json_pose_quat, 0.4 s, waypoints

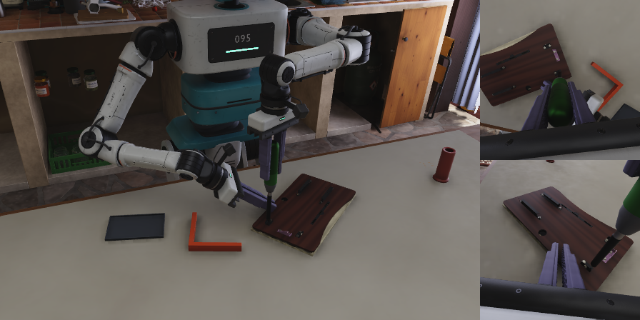R 413 -31 32, 21 79 -57, 97 -26 0, 8. L 465 -65 181, 0 0 -100, 34 -94 0, 32. Base. Camera 1269 -531 774, -77 37 -52, 42 91 2
{"right": {"position": [0.413, -0.031, 0.032], "rotation": [0.280, -0.703, -0.541, -0.368], "gripper": 0.008}, "left": {"position": [0.465, -0.065, 0.181], "rotation": [0.001, -0.985, -0.174, -0.002], "gripper": 0.032}, "base": [0.000, 0.000, 0.000]}

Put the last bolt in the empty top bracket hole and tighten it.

{"right": {"position": [0.412, -0.031, 0.029], "rotation": [0.278, -0.704, -0.542, -0.365], "gripper": 0.009}, "left": {"position": [0.464, -0.065, 0.182], "rotation": [0.001, -0.985, -0.175, -0.001], "gripper": 0.000}}
